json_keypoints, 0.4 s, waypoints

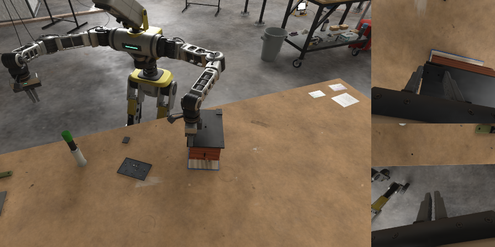R 548 -304 272, 0 -1 -100, 77 -64 1, 7. L 481 470 202, 5 2 -100, -96 -28 -5, 42. Base. Camera 1110 668 960, -67 -24 -71, -34 94 0
{"right": {"points": [547.9, -303.1, 392.1, 537.7, -295.0, 272.1, 558.8, -312.6, 272.2]}, "left": {"points": [475.7, 468.2, 322.0, 451.9, 461.5, 200.6, 511.0, 478.7, 203.7]}, "base": [0.0, 0.0, 0.000]}

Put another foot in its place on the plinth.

{"right": {"points": [548.0, -303.0, 392.1, 537.2, -294.5, 272.0, 559.3, -312.8, 272.1]}, "left": {"points": [475.7, 468.3, 318.0, 456.6, 462.9, 196.9, 506.2, 477.3, 199.5]}}
